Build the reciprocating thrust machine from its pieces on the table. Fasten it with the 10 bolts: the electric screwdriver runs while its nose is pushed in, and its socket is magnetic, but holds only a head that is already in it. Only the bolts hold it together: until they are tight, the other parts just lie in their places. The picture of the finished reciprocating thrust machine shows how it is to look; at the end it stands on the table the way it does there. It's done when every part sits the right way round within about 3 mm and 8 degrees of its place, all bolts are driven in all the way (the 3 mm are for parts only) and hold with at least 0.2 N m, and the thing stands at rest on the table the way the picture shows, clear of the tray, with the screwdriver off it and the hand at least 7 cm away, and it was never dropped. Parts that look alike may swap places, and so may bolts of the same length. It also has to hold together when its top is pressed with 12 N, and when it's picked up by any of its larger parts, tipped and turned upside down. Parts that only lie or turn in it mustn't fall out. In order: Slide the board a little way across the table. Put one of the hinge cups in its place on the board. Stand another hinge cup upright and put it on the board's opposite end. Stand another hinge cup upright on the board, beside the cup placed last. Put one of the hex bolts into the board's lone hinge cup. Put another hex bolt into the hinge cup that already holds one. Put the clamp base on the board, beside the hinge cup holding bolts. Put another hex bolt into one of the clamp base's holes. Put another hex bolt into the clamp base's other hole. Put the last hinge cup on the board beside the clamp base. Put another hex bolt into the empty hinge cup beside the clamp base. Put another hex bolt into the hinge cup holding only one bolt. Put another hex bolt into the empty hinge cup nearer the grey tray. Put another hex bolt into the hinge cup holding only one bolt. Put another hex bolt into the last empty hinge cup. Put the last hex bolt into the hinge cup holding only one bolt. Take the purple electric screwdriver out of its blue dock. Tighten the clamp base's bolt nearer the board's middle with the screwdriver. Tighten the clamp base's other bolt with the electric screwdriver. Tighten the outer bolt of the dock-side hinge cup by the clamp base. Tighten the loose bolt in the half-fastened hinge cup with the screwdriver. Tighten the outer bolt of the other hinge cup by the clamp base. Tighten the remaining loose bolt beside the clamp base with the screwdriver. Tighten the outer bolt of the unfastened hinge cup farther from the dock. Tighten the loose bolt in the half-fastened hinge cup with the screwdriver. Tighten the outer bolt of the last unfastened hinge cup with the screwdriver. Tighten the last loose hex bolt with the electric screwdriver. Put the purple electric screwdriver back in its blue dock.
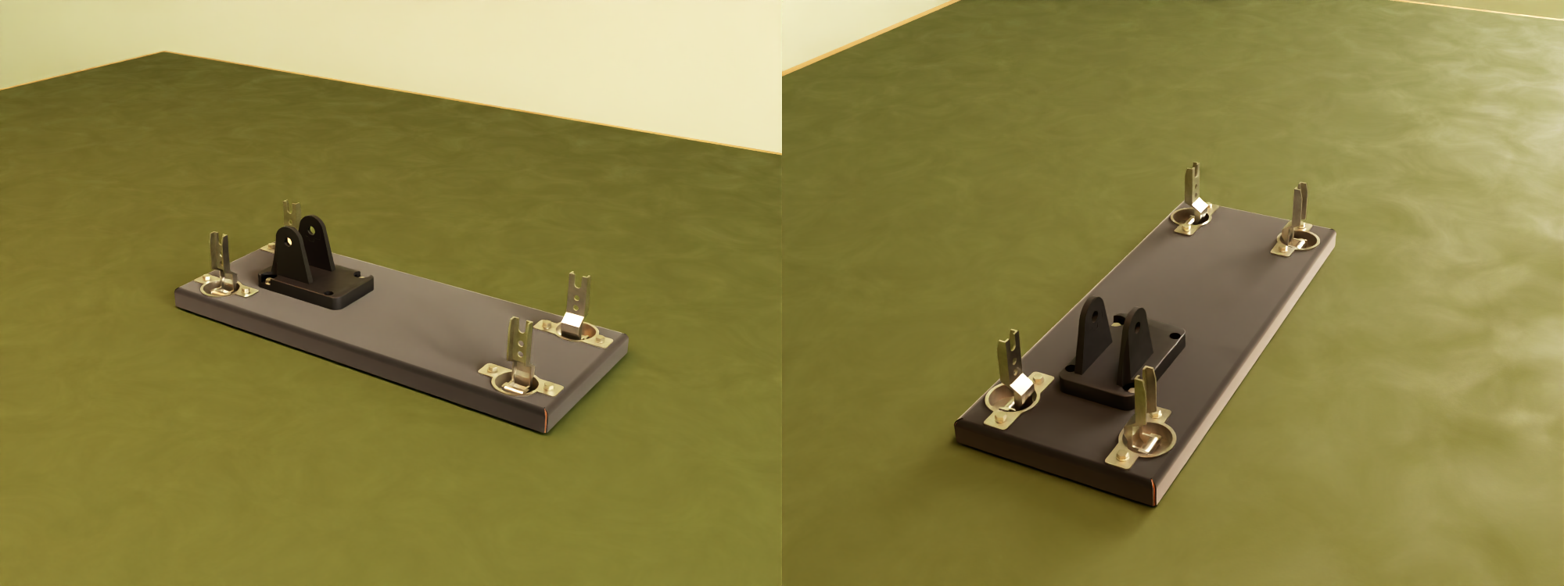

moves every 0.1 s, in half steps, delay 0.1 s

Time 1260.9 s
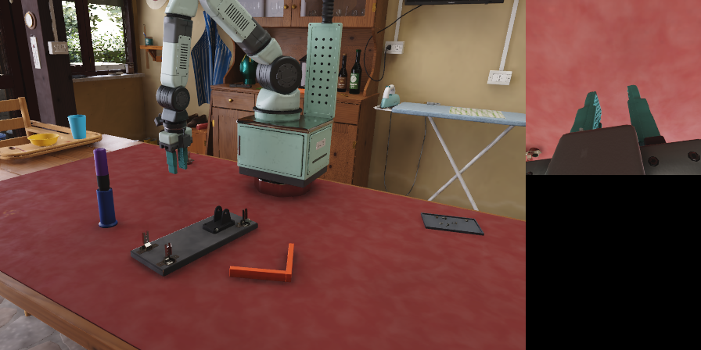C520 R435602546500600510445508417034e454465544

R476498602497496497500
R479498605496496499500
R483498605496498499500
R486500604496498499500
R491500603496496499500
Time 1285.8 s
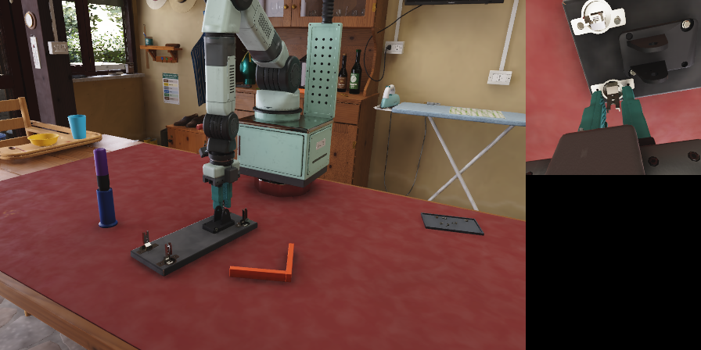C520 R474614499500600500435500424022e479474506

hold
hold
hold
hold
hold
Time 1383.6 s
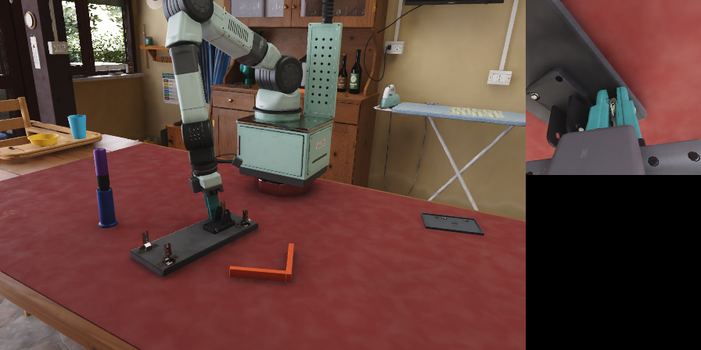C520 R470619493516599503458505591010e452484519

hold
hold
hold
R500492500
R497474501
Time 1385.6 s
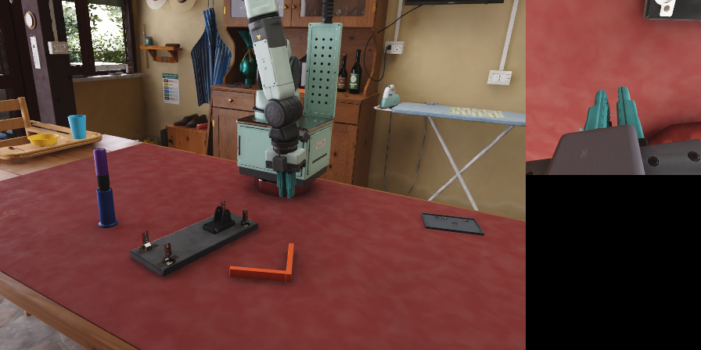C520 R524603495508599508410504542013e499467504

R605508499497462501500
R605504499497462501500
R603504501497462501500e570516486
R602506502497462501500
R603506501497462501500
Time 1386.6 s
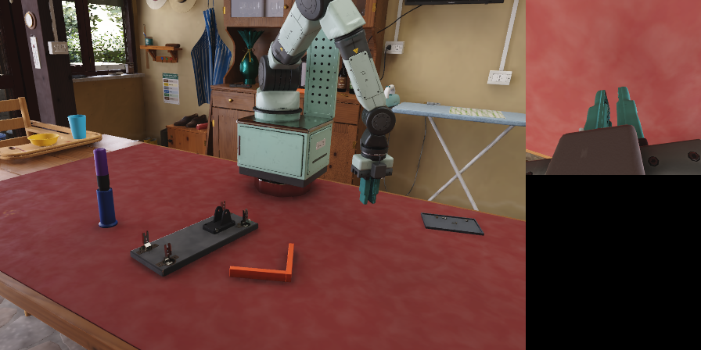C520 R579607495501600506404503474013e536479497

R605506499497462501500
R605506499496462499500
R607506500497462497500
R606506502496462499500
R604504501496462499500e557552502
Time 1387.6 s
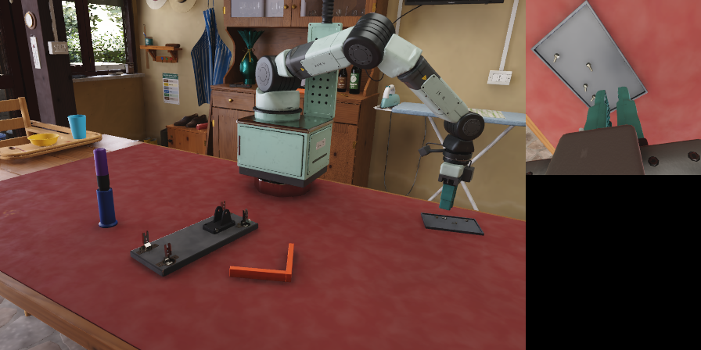C520 R631610495499600501440501420013e564502498

R551518500498480499500
R528524500498490499500
R515526501498496499500
R504524500
R501516498
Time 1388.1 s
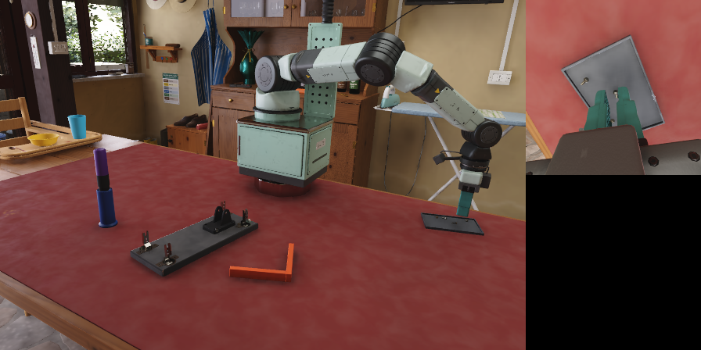C520 R642616495499600500451500413013e573514502

R500510500
R500506500
R500504500
hold
hold
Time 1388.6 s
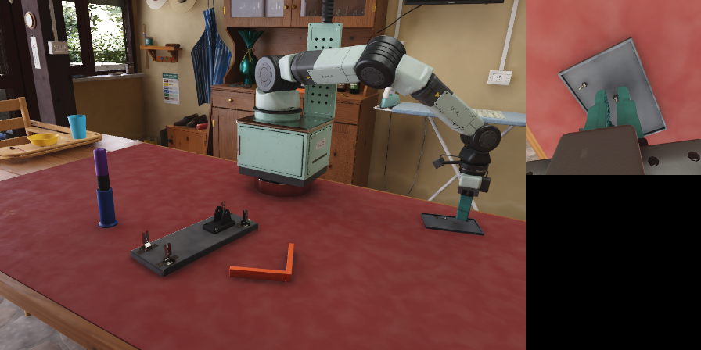C520 R642617495499600500451500413013e574515502

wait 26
R500502500
R500506500
R500508500500498500500
R500510500
R500510500501498498500
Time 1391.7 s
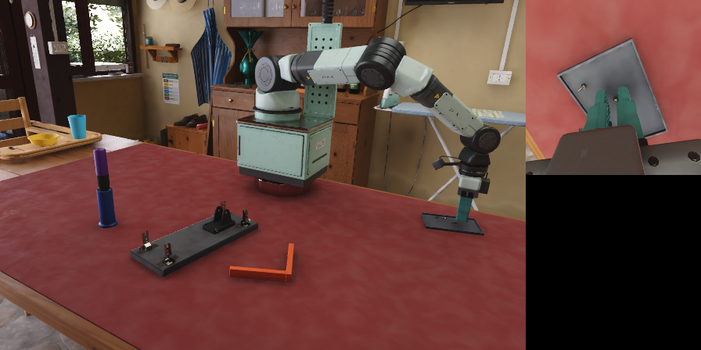C520 R642618495499600500451500413013e574515502

R500510500e496512494
R500510500500498500500
R500510500
R500510500
R500508500
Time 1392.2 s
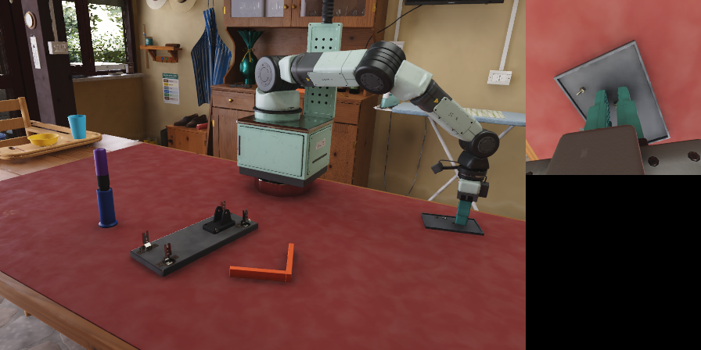C520 R642621495500600500452500412013e574518502

R500506500
hold
R500502500
R500502500
R500504500
R500504500
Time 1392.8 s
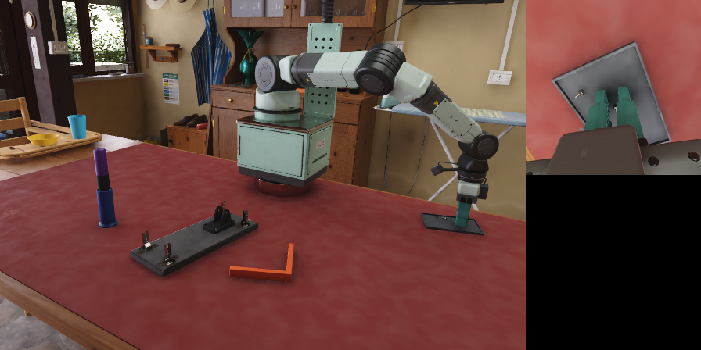C520 R642622495500600500452500412013e574519502

hold
hold
hold
hold
hold
hold
hold
hold
hold
hold
R500502500
hold
R500500500
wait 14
R500498500500500500487
hold
R500500500
hold
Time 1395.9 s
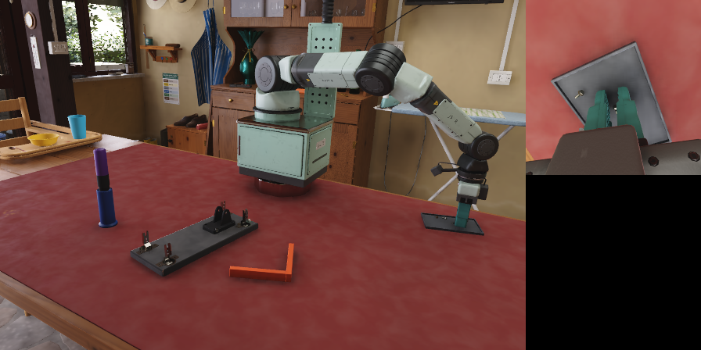C520 R642623495500600500452500412007e574519502

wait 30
R500500500
R499490502
R499480502500498500500
R500482500500486500500
R500490500500472500500
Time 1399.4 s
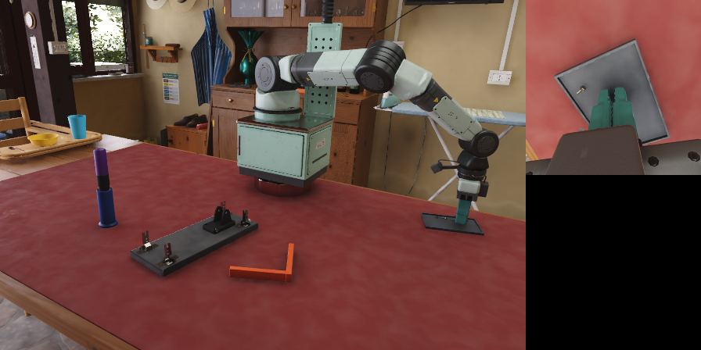C520 R642620495500600500456500410006e573517501

R499498502500458500500
R499500502500446500500
R499500504500440500500
R499498502500436500500
R499498502500434500500
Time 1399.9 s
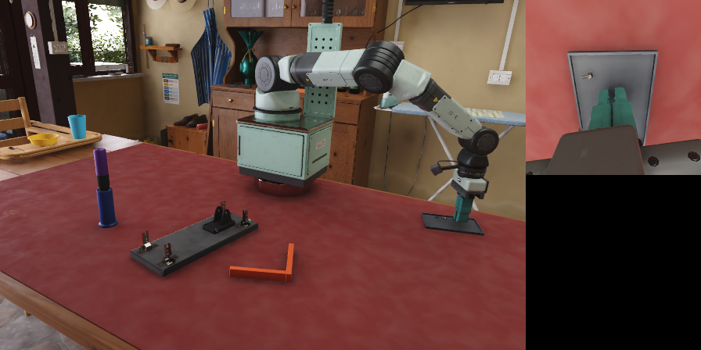C520 R641619496500600501504501400006e572518500

R499500502500436500500e491512490
R499502504500436500500
R499502502500436500500
R499500502500434500500
R499500502500436500500
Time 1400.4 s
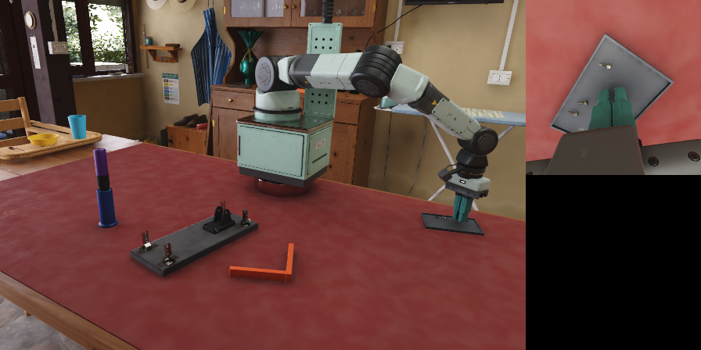C520 R641619497500600501560501420006e570520499

R499502502500444500500
R499502502500456500500e495512496
R499504502500468500500
R499506502500480500500
R500506500
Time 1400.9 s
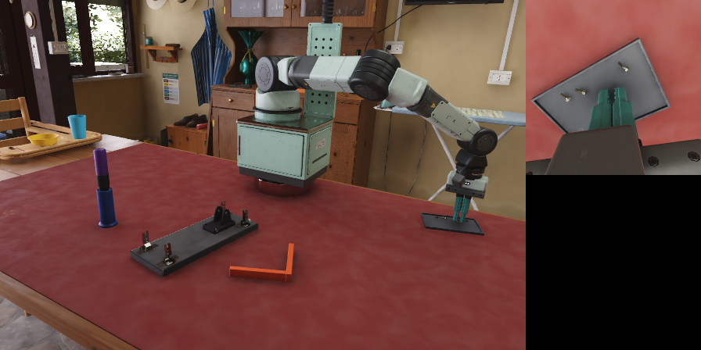C520 R641620497500600501584501446006e569522498

R500506500500498500500
R500506500
R500506500
hold
hold
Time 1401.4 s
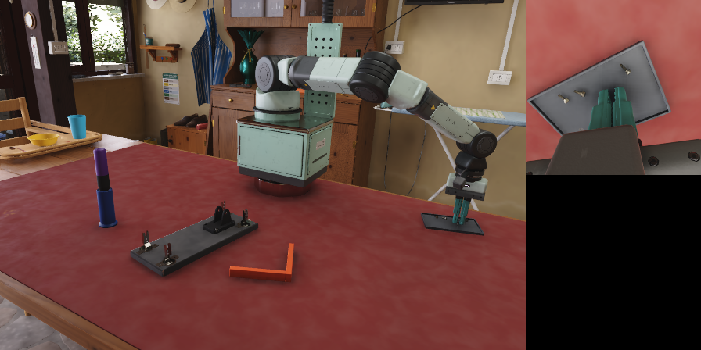C520 R641622497500600501585501448006e570524498

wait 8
R500502500
hold
R500504500
hold
R499502502
R499502502
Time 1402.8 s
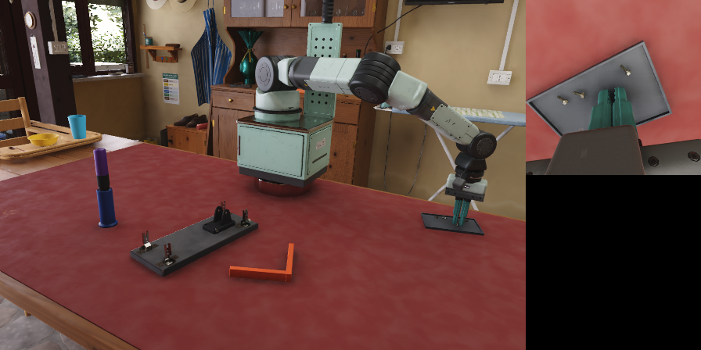C520 R641622497500600501585501448006e570524498

R500504500
hold
R500500500
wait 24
R500500500500500500514
R500500500500500500507
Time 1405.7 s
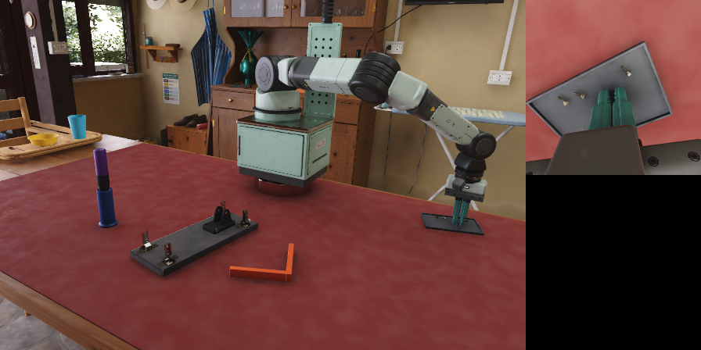C520 R641623497500600501585501448006e570524498

hold
hold
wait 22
R500498500
R500484500
R502470501
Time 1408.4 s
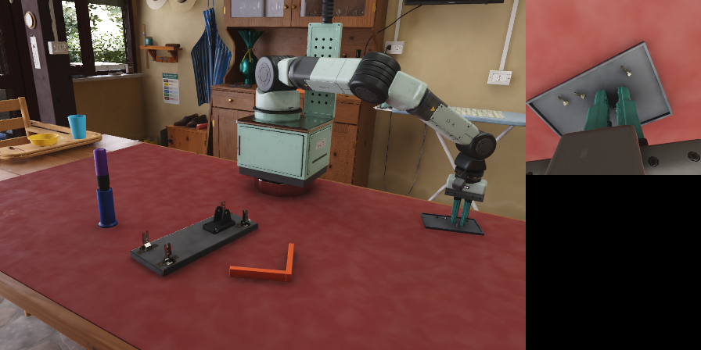C520 R641622497500600501585501448013e570524498

R502472501497512501500
R500484500492526503500
R497492501489542506500
R500492500485556507504
R501492498481562506500
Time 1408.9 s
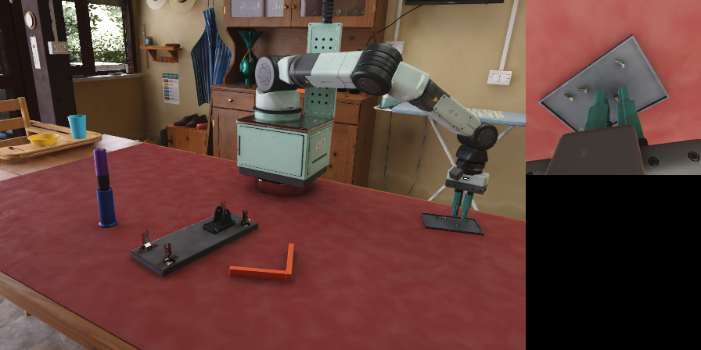C520 R641617498497600496575500433013e572518500

R502490501480566503500e528484528
R500492500478564500497
R499492502477564500500
R500490500475564497500
R498490499476564495500
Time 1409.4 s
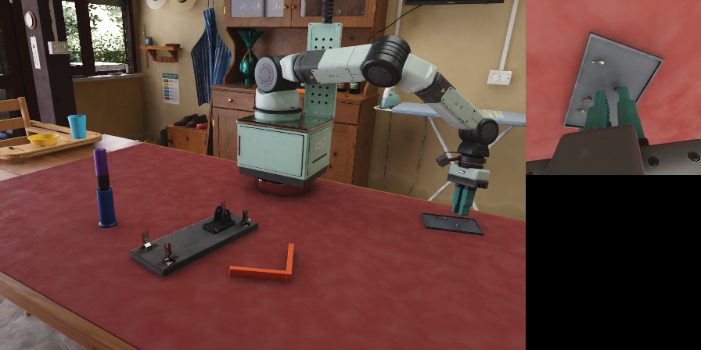C520 R641615497488598481525485404014e579514508

R498490499474564494500
R500490500473562492500e525498531
R502492501470560489500
R500492500470560489500
R500490500469560486500
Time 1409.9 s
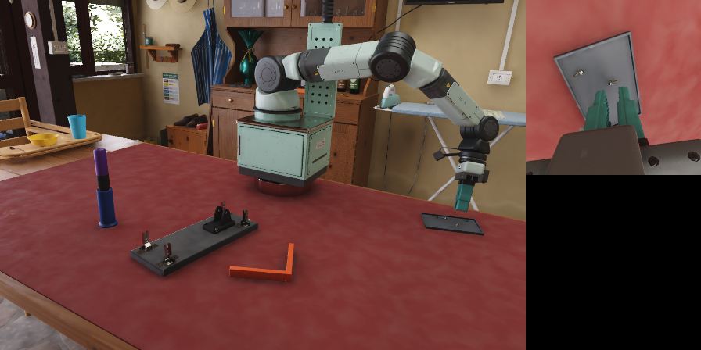C520 R641612497478591466463460416014e588511519

R500490500468558483500
R500492500466556483500
R500492500467556481500
R500492500465554478500e518510531
R500492500464554478500
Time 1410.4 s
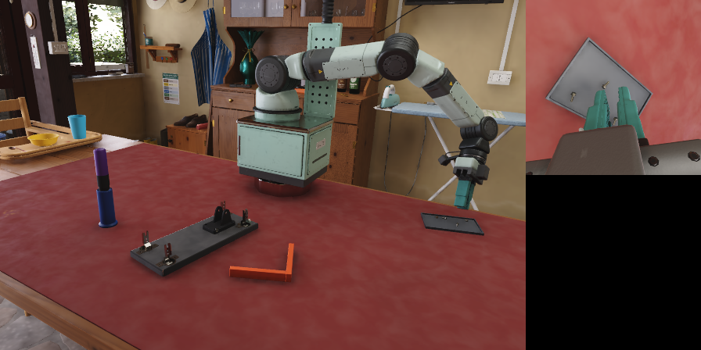C520 R641610497471584454425450457014e593512526

R500494500462554475500
R498496499461550474500
R499494497459548472500
R498494499459548472500
R499496497460544470500
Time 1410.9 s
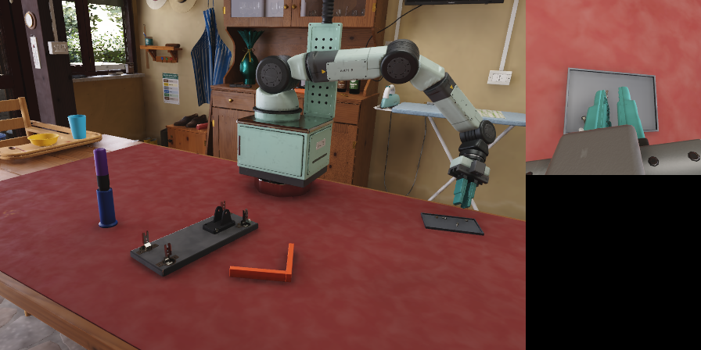C520 R641608497464573442407466514014e598515535

R500498500460542470500
R501500498467534475500
R498504499479522483500
R497512497488510491500
R498520495495504496500
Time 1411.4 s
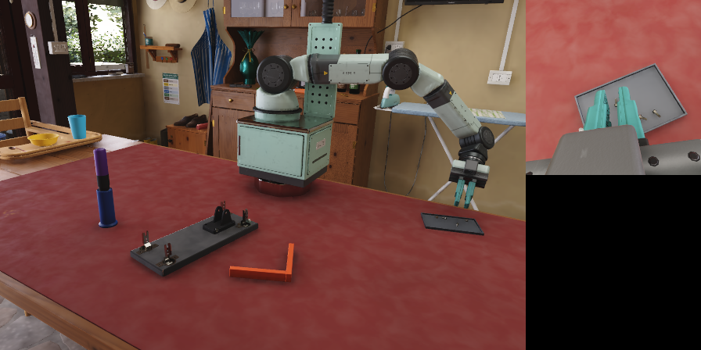C520 R640608497459562433414498552014e601522542

R498520495
R497514497
R499508497
hold
R500502500
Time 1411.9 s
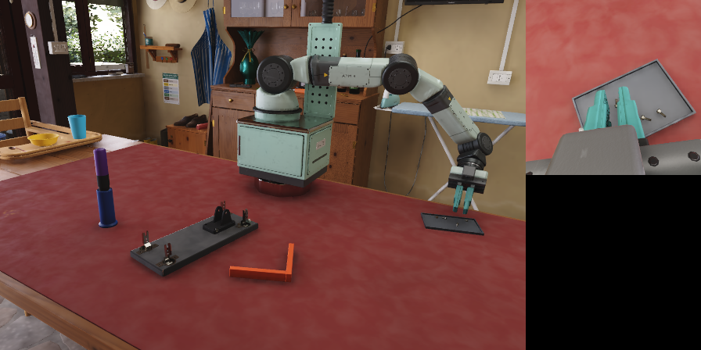C520 R640612495459562433415500552014e601524542

hold
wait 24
R499504497500498500500e497502492
R498514495500492500500
R497522492500488500500
R497524492500490500500
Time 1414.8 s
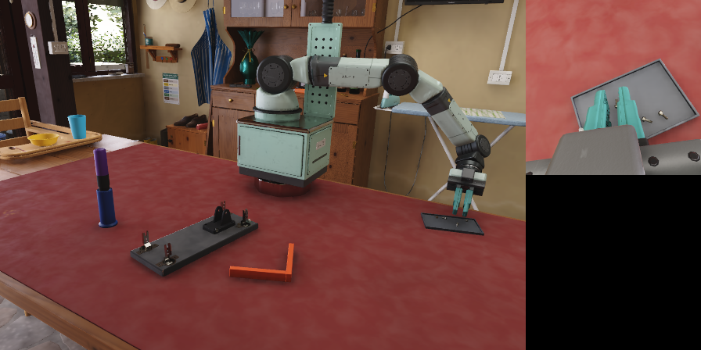C520 R639614495461562432413499549014e601525541

R498522493500492500500
R498520495
R498514495
R500510496
R499506497
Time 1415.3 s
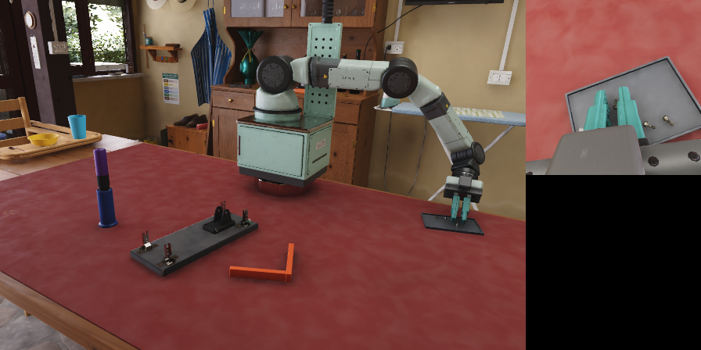C520 R639619493464562430411499545014e601527541

R500504500
R500502500
R500502500
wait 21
R500502500500500500486
hold
hold
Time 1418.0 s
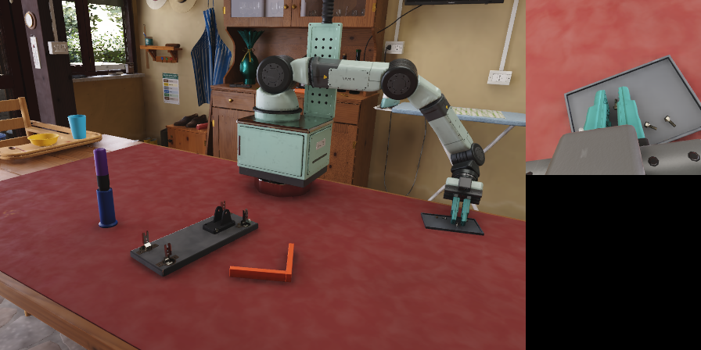C520 R639620493464562430411500545014e601528541

hold
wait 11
R498502499502500501514
R498502499502500501508
hold
hold
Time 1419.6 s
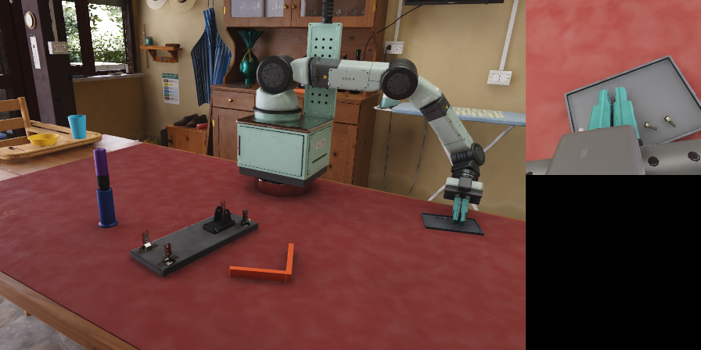C520 R638620493464562430411499545014e601527541

hold
hold
hold
hold
R498502499
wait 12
R501500498
R501500498500500500486
hold
hold
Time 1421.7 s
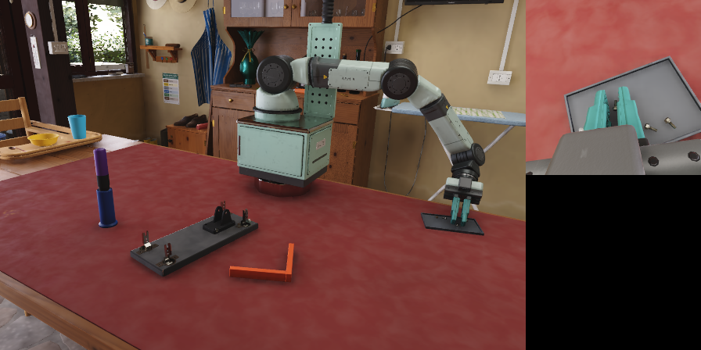C520 R638620493464562430411499545014e601527540

hold
hold
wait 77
R501490503
R505472508
R500458511
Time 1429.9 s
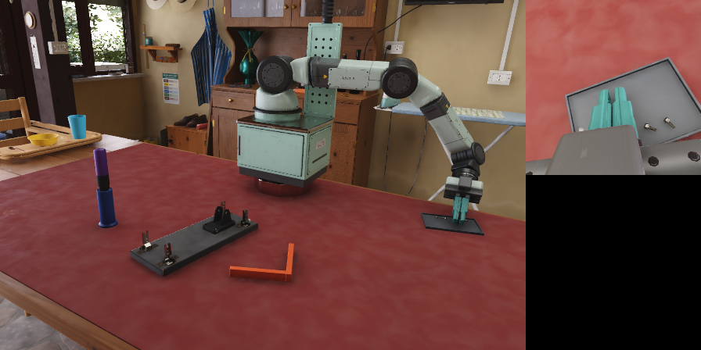C520 R639619493464562430411499545006e601527540

R486450508503502499500
R462458498506504500500
R435476486512506502500
R413492475515506506500
R403494469518506505500e457442439
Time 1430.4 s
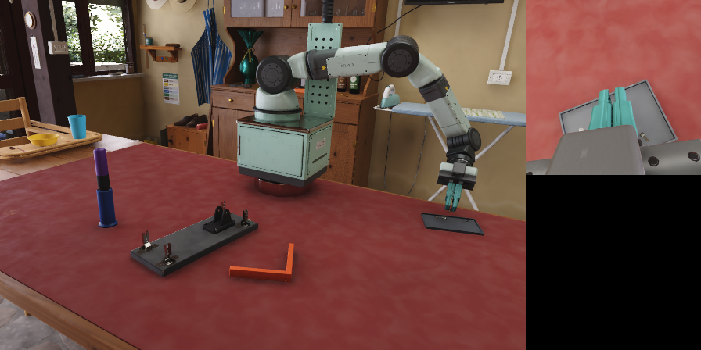C520 R629609492462565434412496547006e598512537

R399496468519508505500
R396498469520508503500
R397498472520508503500
R400498470520508503500
R401498469520508503500
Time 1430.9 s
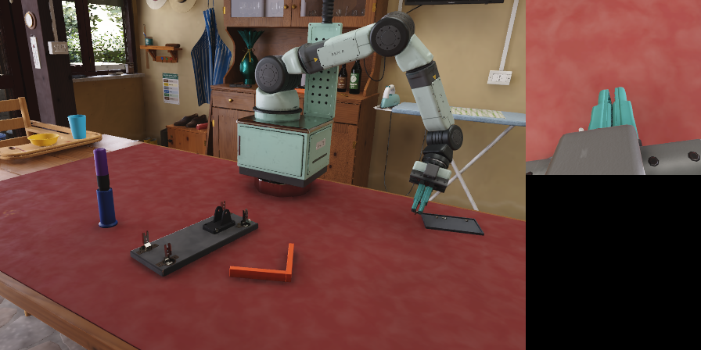C520 R602608484456574449415484550006e585497522

R399496468521508502500
R398494470520506499500
R400494470520506499500
R397496467520506499500e422474451
R397496467520508499500
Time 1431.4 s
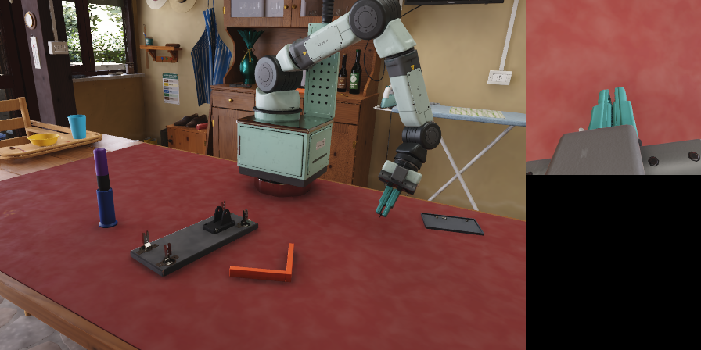C520 R575607476454582466418475552006e569487510

R402496471520506497500
R402496471519506494500
R402496471519506494500
R404494472517504494500
R402494471516504491500
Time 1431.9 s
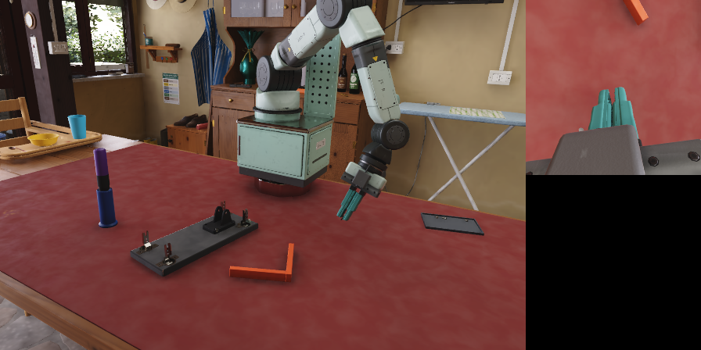C520 R548606468456588484420469551006e547482499

R403494469516504491500
R401496467514504490500e396496480
R403496467512504490500
R403498467511504487500
R401496467511504487500
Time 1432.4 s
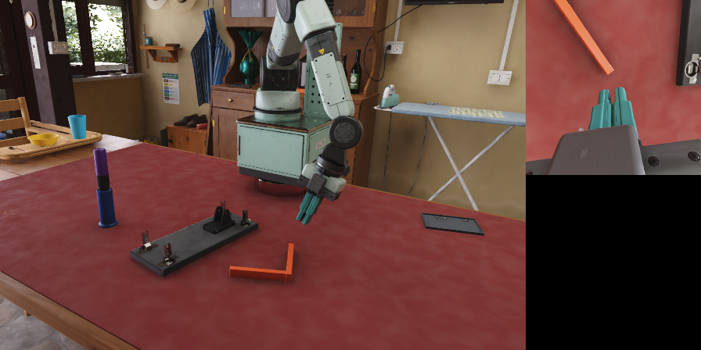C520 R522605460464593498419470550006e521480493

R407496469509502486500
R405496468507502488500
R403496467505502487500
R406496466506502485500
R406496466503502486500e404526515
